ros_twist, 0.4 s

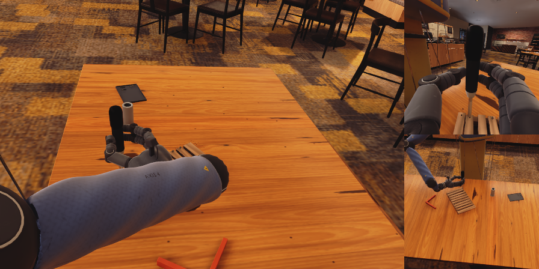R 475 -283 179, -26 96 0, 96 26 1, 23, tips 0 -22 176, 15 24 178, -15 24 178. Base. Camera 274 -962 708, 46 67 -58, 86 -50 10

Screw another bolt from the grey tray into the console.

twist: {linear: {x: 0.028, y: 0.007, z: 0.000}, angular: {x: 0.00, y: 0.00, z: 0.00}}
gripper: {position: 0.008}
thumb: {thumb_x: 0.000, thumb_y: 0.000, thumb_z: 0.000}
index: {index_x: 0.000, index_y: 0.000, index_z: 0.000}
middle: {middle_x: 0.000, middle_y: 0.000, middle_z: 0.000}
cmd_vel: {linear: {x: 0.000, y: 0.000}, angular: {z: 0.000}}
